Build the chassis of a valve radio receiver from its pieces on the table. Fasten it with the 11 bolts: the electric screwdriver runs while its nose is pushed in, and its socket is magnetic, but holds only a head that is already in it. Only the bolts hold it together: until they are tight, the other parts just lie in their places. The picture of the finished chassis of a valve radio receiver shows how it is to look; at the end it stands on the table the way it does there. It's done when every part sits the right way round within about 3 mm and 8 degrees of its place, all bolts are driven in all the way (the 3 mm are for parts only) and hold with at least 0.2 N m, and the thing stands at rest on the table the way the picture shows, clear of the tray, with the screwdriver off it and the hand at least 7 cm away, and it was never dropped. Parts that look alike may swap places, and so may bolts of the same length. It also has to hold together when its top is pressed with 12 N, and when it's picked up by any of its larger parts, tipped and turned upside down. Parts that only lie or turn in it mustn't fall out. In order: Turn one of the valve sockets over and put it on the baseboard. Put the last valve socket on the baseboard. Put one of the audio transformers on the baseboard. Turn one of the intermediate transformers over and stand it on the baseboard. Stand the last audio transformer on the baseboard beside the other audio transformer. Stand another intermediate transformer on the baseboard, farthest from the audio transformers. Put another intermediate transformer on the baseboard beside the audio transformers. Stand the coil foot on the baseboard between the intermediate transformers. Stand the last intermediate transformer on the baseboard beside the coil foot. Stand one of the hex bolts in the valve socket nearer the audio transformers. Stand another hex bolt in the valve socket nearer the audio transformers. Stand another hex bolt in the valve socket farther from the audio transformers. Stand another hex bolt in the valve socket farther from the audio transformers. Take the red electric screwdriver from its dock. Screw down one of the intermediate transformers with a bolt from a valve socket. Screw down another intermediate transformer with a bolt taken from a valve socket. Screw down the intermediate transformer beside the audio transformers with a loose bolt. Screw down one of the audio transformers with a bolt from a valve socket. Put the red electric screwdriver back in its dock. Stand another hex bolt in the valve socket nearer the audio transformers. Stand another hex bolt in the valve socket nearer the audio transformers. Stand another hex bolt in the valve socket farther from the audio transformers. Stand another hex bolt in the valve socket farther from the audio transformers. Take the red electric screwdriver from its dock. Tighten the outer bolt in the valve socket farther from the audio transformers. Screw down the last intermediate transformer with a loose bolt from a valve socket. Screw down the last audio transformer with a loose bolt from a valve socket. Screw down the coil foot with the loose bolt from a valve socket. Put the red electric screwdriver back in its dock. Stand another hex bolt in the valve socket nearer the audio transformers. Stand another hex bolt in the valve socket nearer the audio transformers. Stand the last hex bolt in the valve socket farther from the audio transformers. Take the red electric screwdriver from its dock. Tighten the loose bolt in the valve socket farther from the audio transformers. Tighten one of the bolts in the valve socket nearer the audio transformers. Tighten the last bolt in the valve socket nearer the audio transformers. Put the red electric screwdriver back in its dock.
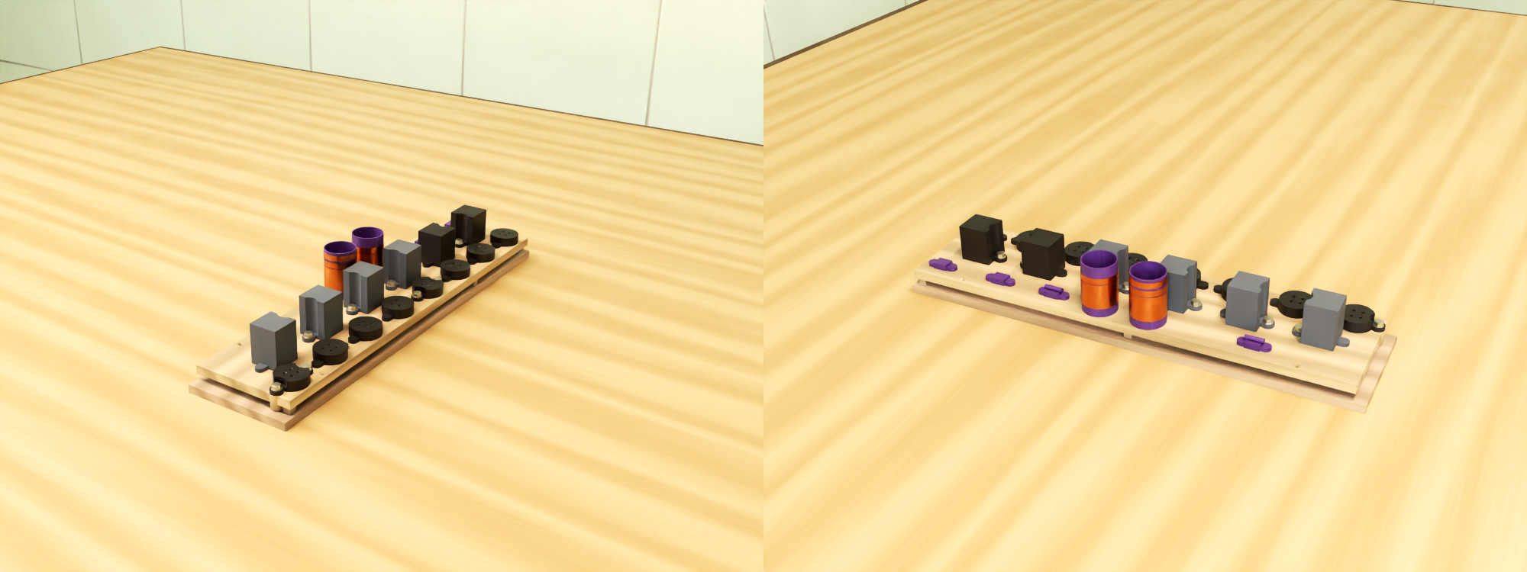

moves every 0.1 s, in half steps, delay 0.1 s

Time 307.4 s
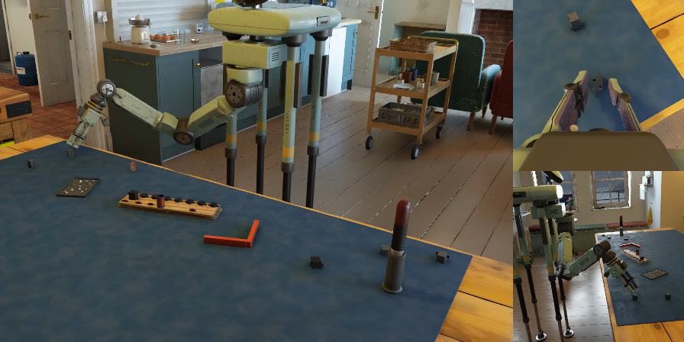C522 R323664723448580470450499587034e429663761

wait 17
R499508498
R498520494
R500526494500498500500
R501526498
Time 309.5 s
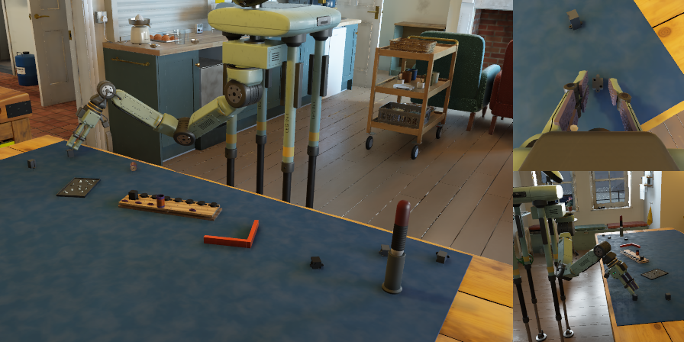C522 R323666722448580470450499587034e430664761

R502524499
R500522500
R500514500
hold
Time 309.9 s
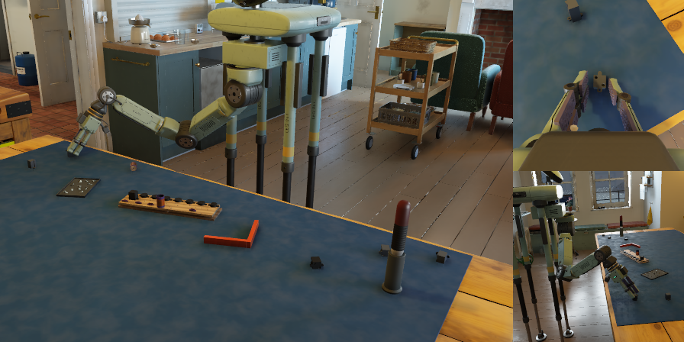C522 R323672722448580470449499586034e432667760

hold
R500498500500500500477
hold
R500500500
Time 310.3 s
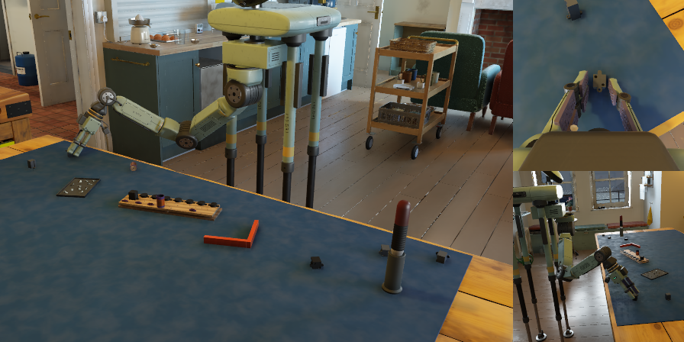C522 R323672722448580470449499586031e432667760

hold
hold
hold
hold
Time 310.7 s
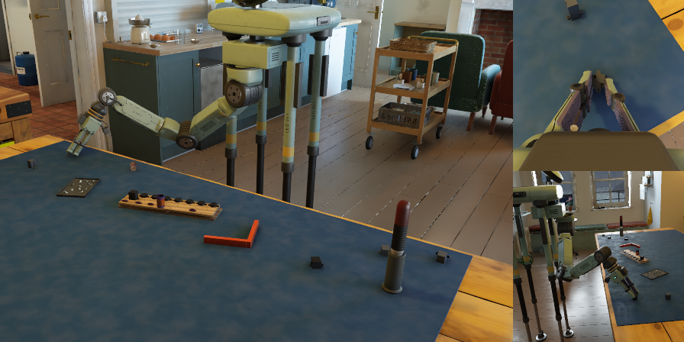C522 R323672722448580470449499586020e432667760

hold
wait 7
R500494500
R500480500
R503466495509494501500
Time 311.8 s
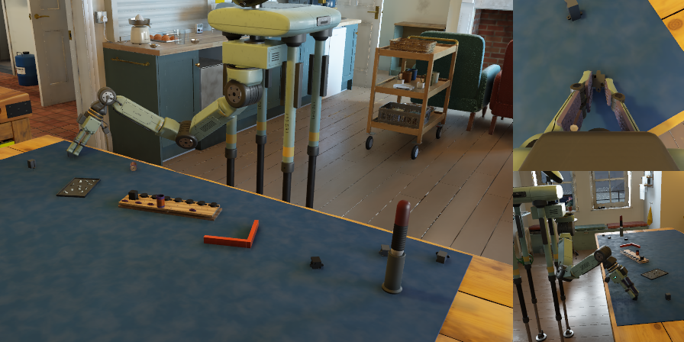C522 R324671722448580470449499586020e432667760

R512462484524484503500
R520474469540474502500
R525488459557462501500
R526498456565456499500
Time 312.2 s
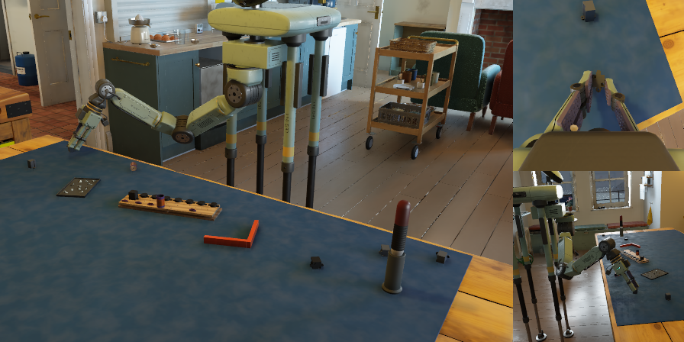C522 R327665717450584481437480575020e428662761

R526498454565454495500
R527496452564452491500
R528496449563450487500e452414494
R530500449562450483500e446386495
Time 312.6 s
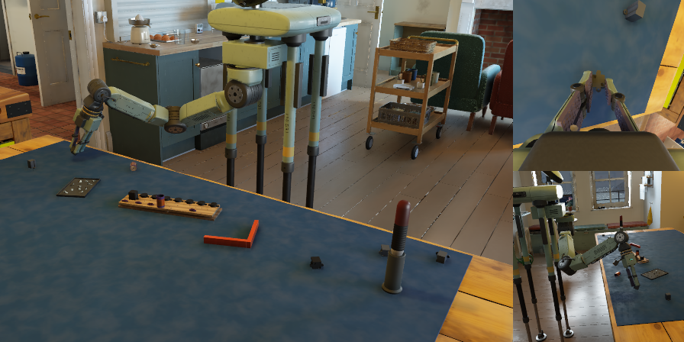C522 R333664707456589507416456531020e420651759

R528500449560452477500e445372479
R526502448559452474500e447366456
R527498450556454470500e455362434
R526498454553458469500e465374421
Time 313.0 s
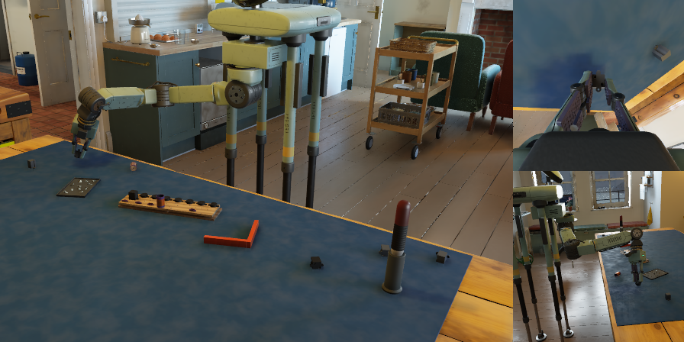C522 R338665696463586534407469479020e408624754

R526498461545464470500e476394415
R520510471534472475500e489428428
R511520482519484486500e494458454
R506528492508494493500
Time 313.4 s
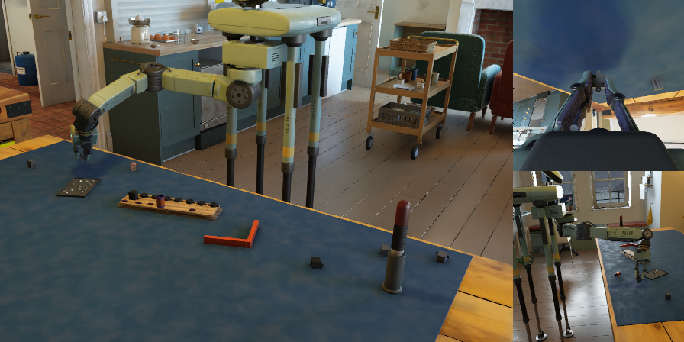C522 R343666688469580552413498452020e402602737

R503528497501498498500e497502490
R502526499
hold
hold
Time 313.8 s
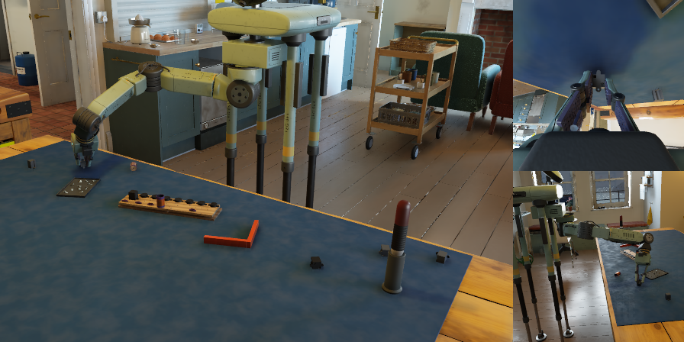C522 R344671688470579553413500450020e402601733

hold
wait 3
R502504499
R500508500
R500510500
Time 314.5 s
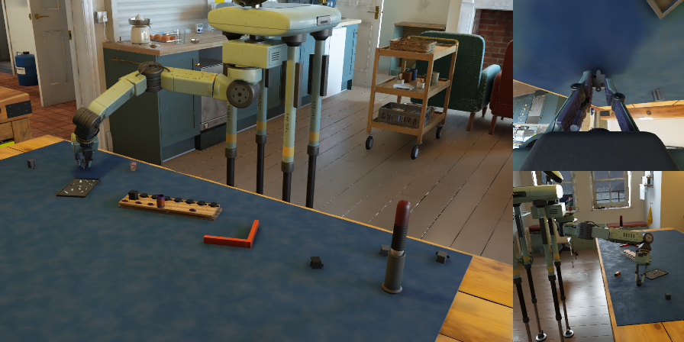C522 R344671688470579553413500450020e402601734

R500508500
R500500500
R500498500
hold
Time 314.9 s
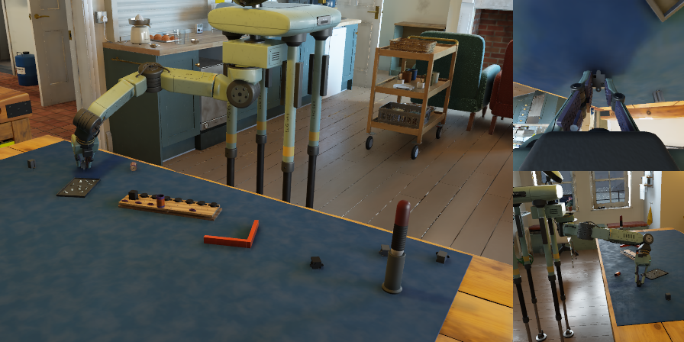C522 R344672688470579553413500450020e402602734

hold
hold
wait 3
R500498500500500500515
R500496500500500500510
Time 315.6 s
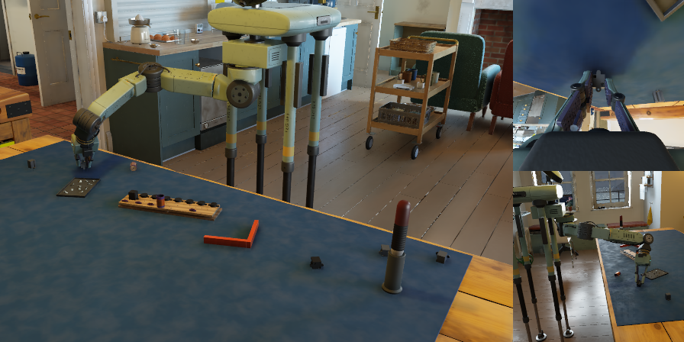C522 R344672688470579553413500450020e402602734

hold
hold
hold
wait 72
R502488499
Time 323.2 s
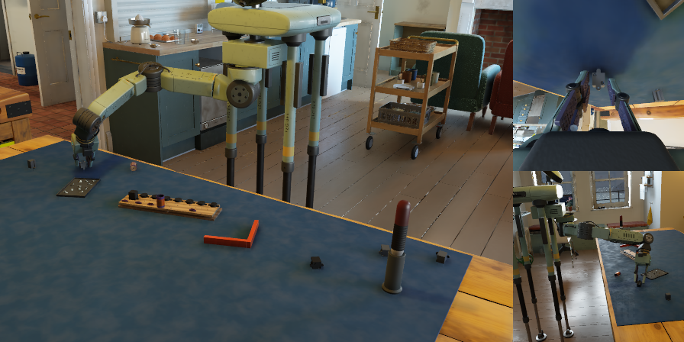C522 R344671688470579553413500450030e402601734

R502472499500500500504
R501460502488500493500
R497456505469500482500
R495468510454500472500
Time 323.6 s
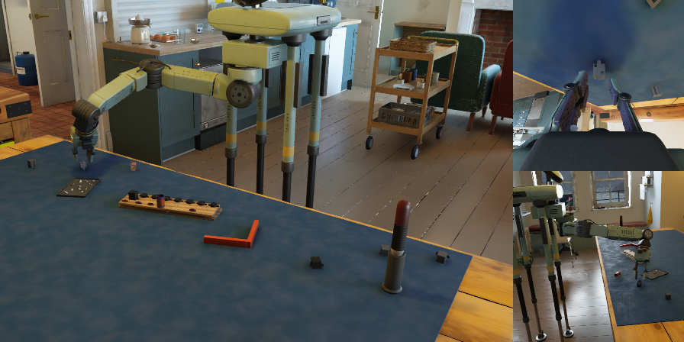C522 R344665688473584547413500450034e403599736

R493486512441500466500
R493494511434500464500
R491494511434500462500
R491492513431500460500
